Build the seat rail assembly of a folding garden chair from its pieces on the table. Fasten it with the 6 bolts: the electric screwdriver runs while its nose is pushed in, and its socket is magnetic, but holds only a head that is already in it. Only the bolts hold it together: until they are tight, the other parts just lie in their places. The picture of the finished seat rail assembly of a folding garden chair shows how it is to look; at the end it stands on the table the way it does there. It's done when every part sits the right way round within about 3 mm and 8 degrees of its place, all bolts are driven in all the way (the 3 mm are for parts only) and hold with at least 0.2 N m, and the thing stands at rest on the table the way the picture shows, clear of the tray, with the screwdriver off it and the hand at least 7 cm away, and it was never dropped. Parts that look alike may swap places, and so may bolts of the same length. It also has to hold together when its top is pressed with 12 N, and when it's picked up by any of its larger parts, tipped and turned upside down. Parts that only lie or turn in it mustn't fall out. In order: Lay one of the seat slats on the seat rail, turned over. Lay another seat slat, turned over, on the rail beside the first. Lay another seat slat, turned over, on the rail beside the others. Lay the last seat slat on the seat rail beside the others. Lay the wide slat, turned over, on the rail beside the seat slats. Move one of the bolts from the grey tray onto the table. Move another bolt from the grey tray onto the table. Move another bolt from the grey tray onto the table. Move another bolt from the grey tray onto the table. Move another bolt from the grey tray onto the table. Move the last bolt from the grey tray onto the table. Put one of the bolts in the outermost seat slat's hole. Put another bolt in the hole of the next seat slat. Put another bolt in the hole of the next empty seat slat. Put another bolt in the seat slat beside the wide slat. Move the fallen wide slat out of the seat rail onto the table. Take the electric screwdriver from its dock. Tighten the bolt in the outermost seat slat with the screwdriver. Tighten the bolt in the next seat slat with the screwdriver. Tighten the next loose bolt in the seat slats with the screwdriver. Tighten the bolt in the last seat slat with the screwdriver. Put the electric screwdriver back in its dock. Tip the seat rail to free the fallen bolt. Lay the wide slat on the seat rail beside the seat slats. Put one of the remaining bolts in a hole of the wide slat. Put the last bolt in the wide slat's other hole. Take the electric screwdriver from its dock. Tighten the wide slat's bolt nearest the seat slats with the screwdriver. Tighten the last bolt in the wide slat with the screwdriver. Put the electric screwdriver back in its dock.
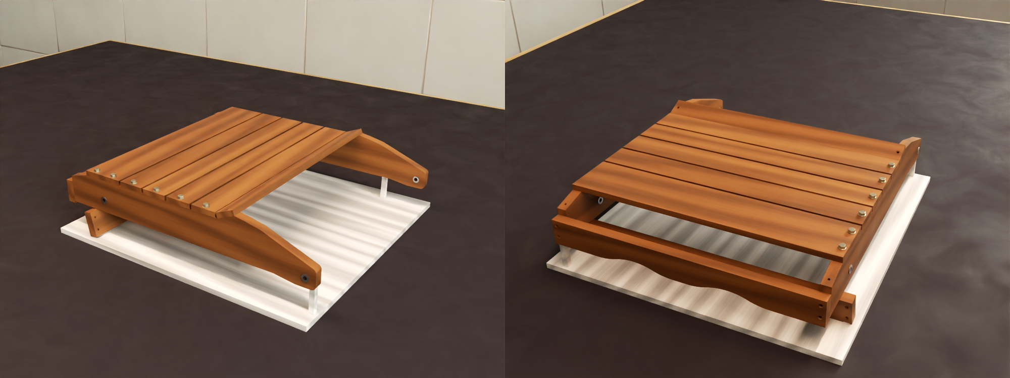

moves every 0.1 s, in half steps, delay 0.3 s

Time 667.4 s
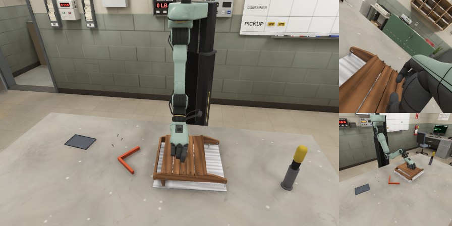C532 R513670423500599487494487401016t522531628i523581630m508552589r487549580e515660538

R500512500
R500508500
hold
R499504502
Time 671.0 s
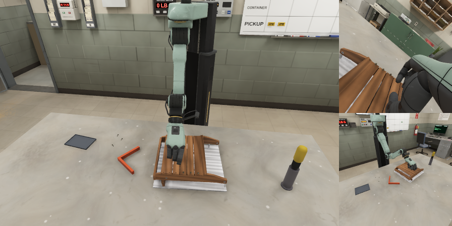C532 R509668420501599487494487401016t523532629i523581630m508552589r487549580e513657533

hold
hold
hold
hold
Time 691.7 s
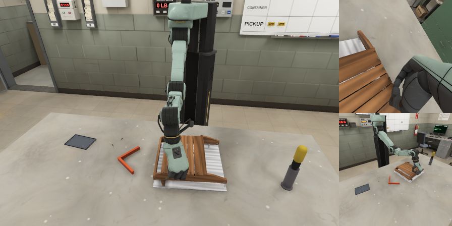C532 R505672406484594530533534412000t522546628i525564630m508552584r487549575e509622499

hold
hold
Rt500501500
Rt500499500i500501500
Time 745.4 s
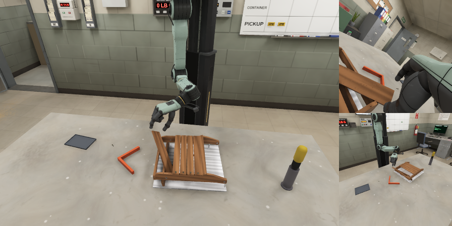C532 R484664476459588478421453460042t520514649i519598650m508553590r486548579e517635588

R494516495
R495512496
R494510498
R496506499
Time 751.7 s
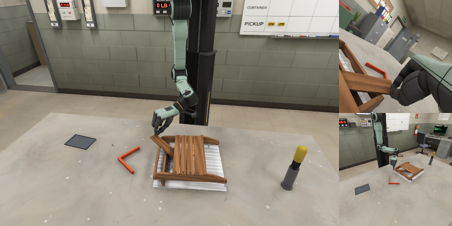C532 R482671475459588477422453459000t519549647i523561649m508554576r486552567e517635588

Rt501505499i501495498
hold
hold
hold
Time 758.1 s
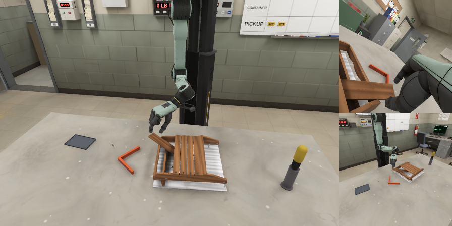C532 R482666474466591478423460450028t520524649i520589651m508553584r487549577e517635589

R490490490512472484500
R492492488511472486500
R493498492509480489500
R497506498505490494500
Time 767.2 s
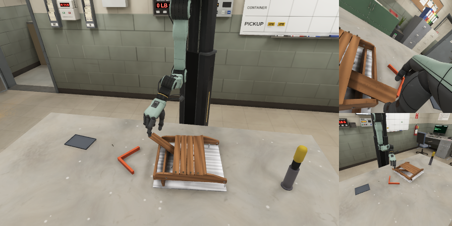C532 R480665470493599488444486418043t520514648i520598650m508553589r487549580e517635585

R492520504500494500500
R496518499
R498514499
R500512500
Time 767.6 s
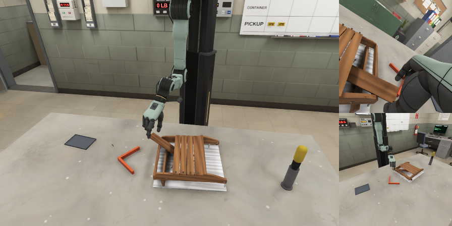C532 R478669471494599487448486416043t520514648i520598650m508553589r487549580e517635587

R500512500
R498510499
hold
hold
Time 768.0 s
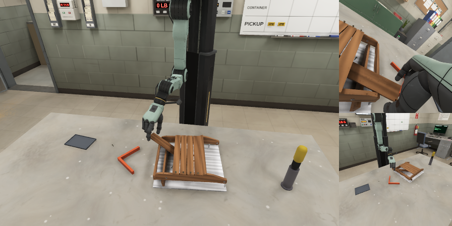C532 R478672471494599487449486415043t520514648i520598650m508553589r487549580e517635587

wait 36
R500502500499500502500
Rt500502501i500499500
R502500501497500500500t500506501i500496500
Rt500506500i500495500
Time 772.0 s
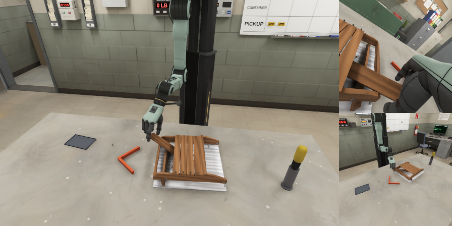C532 R477673471493599487449485415043t520514648i520598650m508553589r487549580e517635587

R500500500i500495500
Rt500504500i500495500
Rt500503500i500495500
Rt500503500i500495500
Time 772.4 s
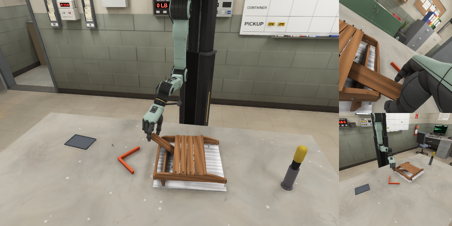C532 R477673471493599485449484416035t520519649i520594650m508553589r487549580e518635589

Rt500504500i500494500
Rt500504500i500494500
Rt500501500i500498500
Rt500505499i500495499m500500499r500500499
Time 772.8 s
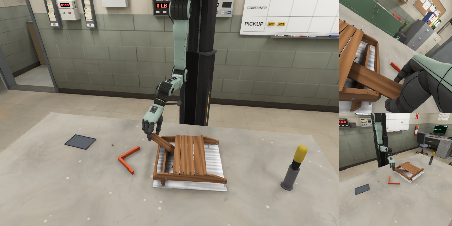C532 R477673471493599485449484416030t519522649i520589650m508553589r487549580e518635588

Rt500510498i501490498m500500496r500500496
Rt501510498i502489498
Rm500500496r500500496
Ri501491498m500500496r500500497
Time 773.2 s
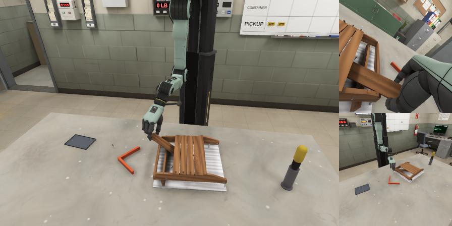C532 R477673471493599485449484416024t520526649i520584650m508553589r487549579e518635588

Rt500509499m500500496r500500497
Rm500500496r500501497
Rm500500496r500501497
Ri501490498r500501497
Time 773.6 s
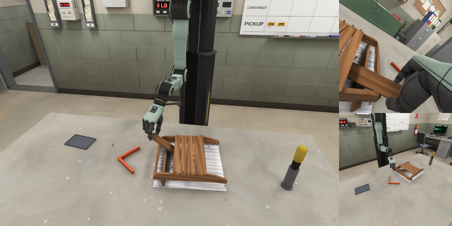C532 R477673471493599485449484416022t520526648i520583650m508553583r487549574e518635588

Rm500500497r500501497
Rt500510498m500501497
Rr500501498
Rr500501499
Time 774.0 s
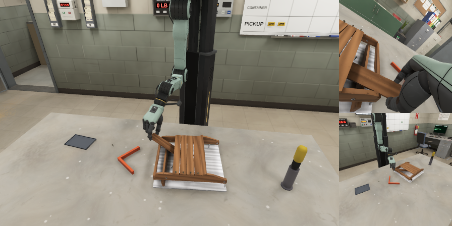C532 R477673471493599485449484416023t520526649i520583650m508553579r487550570e518635588

hold
hold
hold
Rt501510499
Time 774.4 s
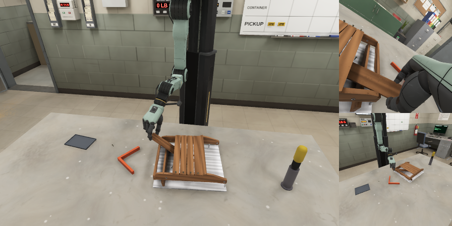C532 R477673471493599485449484416023t519527648i520583650m508554576r486551568e518635588

hold
hold
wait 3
Ri502489498
hold
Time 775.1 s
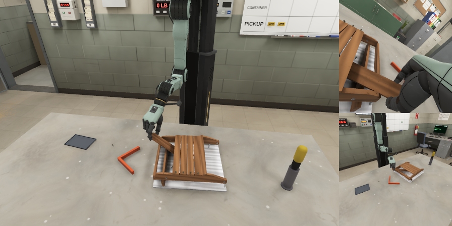C532 R477673471493599485449484416023t520527649i520583650m508554576r486551568e518635588

hold
Rt500511498
hold
Ri501489498
Rt501511498
hold
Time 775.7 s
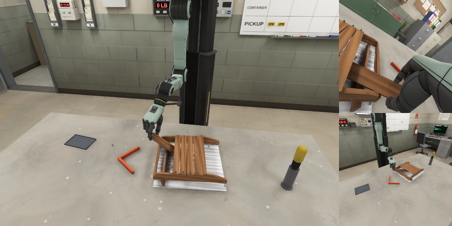C532 R477673471493599485449484416023t520527649i520583650m508554576r486551568e518635588

hold
hold
hold
hold
hold
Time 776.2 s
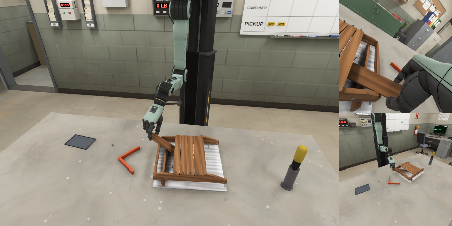C532 R477673471493599485449484416023t520527649i520583650m508554576r486551568e518635588

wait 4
R499500502
R490498503504502498500
R482494506508502496500
R477492507511502493500
R473490509512504492500
R470488512512504492500
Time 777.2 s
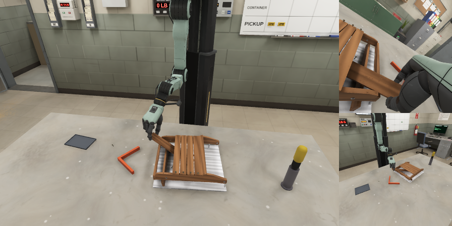C532 R477673471493599487448485416023t520527649i520583650m508554576r486551568e518635588

R467490512511502493500t500508498i501493498
R465490515509502495500t500504499i501496499
R461490520508502496500t500503500
R456492523t500502500
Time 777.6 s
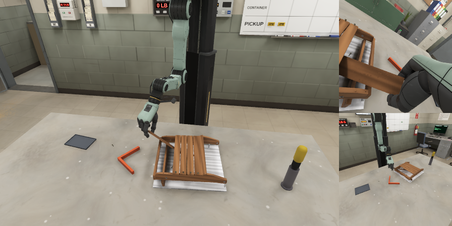C532 R472671473498600494446494416011t520534648i521574649m508554576r486551568e516634582

R452492525t500502500i500498500
R515502494t500503499i500498500
Rt500503500i500498500
Ri500498500
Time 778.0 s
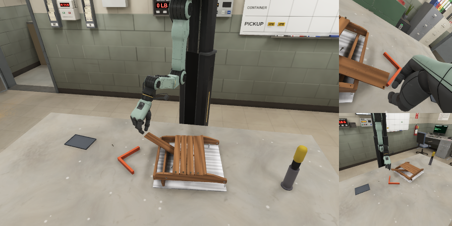C532 R463669478502600500445501417003t520540647i522569647m508554576r486551568e513634579

Rt500502500i500498500
Rt500502500i500498500
Rt500502500i500498500
R501500498t499502500i500498500
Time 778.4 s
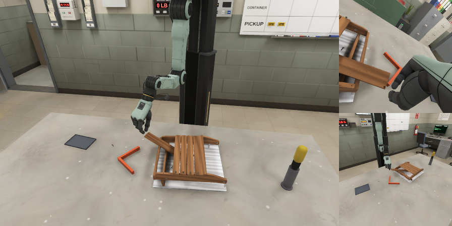C532 R465669477502600500445501417000t521543647i522567648m508554576r486551568e514634579

Rt499502500i500498500
Rt500502500i500498500
Rt500502500i500497500
Rt500503499
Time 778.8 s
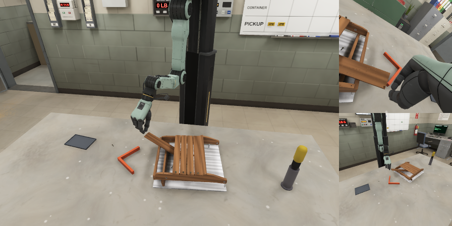C532 R464669478502600500445501417000t520545647i522565648m508554576r486551568e514634579

Rt500503499i500497499
Rt500504499i500497499
hold
hold
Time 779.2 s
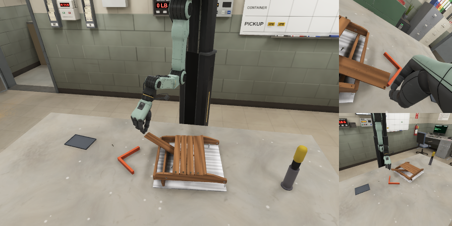C532 R464669477502600500445501417000t520546647i523563648m508554576r486551568e514634579

Ri501496499
hold
hold
hold
Rt500504499
hold
hold
Ri500496499
hold
hold
Rt501505499
hold
Ri501495499
Ri501495498
Rt501506498i501494498
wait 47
R501496498499498502500t501511497i502490496m500500501r500500501
R508486493499494507500t502521492i504480491m500500502
R514476488500490513500t504529487i506472485m500500501
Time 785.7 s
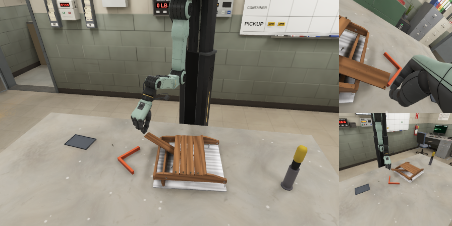C532 R464669477502600500445501417000t520547647i523562649m508554576r486551568e514634579

R521464483501486518500t504529487i506472485
R523460480499486520500m500500499r500500499
R518468484500488516500
R510480490500492510500i506472485m500500499
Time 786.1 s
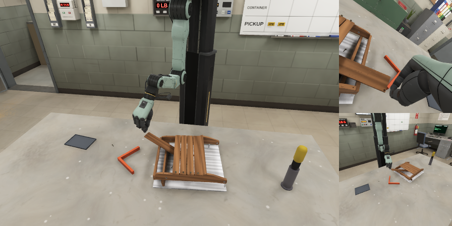C532 R466665476495600500450497414000t519549647i523561649m508554577r486551568e514634579

R505492497
hold
hold
hold
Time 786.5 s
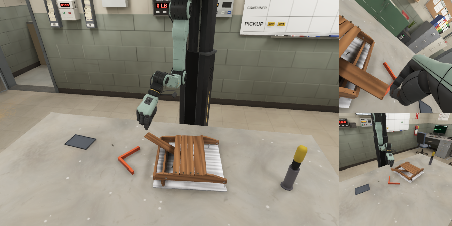C532 R469659472484599499457492410000t519549647i523561649m508554576r486551568e514634579

Rt503524490i505475488
Rt503523490i504477489
Rt502506499i500499500m500500502r500500501
Rt501480505i497532505m500499506r500499504
Rt500455504i496552502m500501508r500497507
Rt501450501i498553498m500500507r500498509
Rt501465497m500501505r500498508
Rt500477495i500515496m500499505r500500505
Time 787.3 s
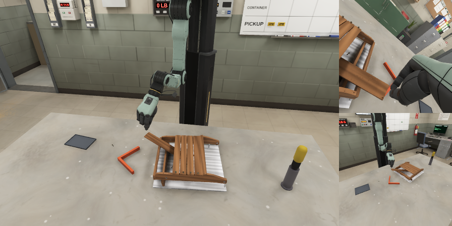C532 R469659472484599499457492410000t519548648i523563650m508554577r486551568e515634579

Rm500499504
hold
Rt500505501i500493502
Rt500510501i500488501
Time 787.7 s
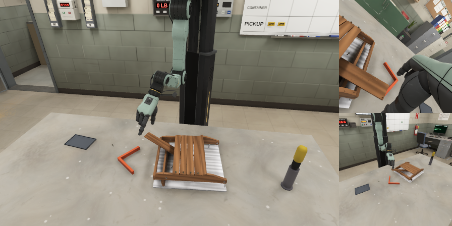C532 R469659472484599499457492410074t520494649i520622649m508554587r487548579e515634579

Rt500513501i500487501
Rt500512500i500489500
Rt500511500i500490500
Rt500509499i500489495
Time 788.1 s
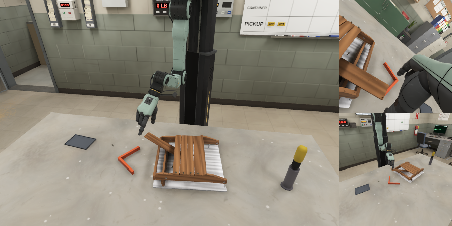C532 R469659472484599499457492410072t519494649i520617650m508553589r487549580e515634579

Rt500509494i500490490
Rt501511486i501491485
Rt502510484i501496492
Rt501505490i501497492
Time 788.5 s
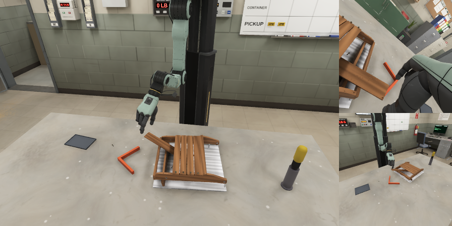C532 R469659472484599499457492410050t519508649i520601649m508553589r487549580e515634579

Rt501504493i501497495
Rt501502496
Rt501501497
Ri500500499
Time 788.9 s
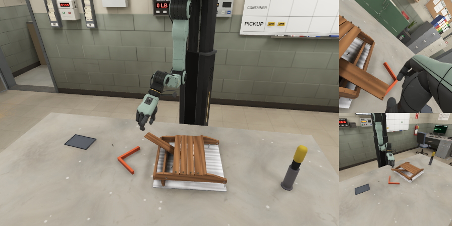C532 R469659472484599499457492410032t521521633i521592635m508553589r487549580e515634579

hold
Rt499499500
hold
hold
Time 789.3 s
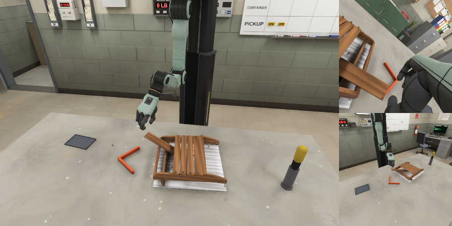C532 R469659472484599499457492410029t522523629i522589631m508553589r487549580e515634579

R504508495
R512518489
R520528485
R524534483
R520530485
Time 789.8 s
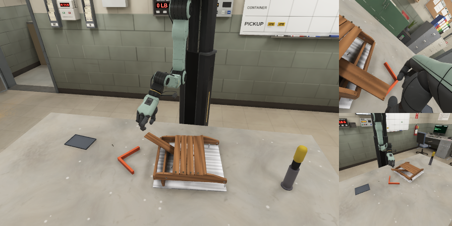C532 R470660472484599499457492410030t522522629i522590630m508553589r487549580e515634579

R514522488
R508512493
hold
hold
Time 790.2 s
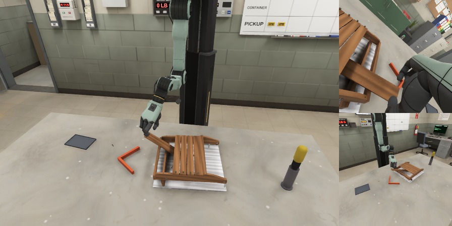C532 R474667468484599499457492410030t521522629i522590630m508553589r487549580e515634578

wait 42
R500502500
R500512500
R500520500
R498522499
